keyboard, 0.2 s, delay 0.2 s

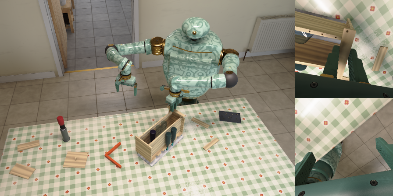R -121 1073 1252, 0 100 0, -96 0 30, 110. L 174 1112 1143, 1 100 0, 68 -1 74, 18. Base. Camera 1318, 1 67 74, 100 -1 0

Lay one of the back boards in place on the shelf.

L> x18
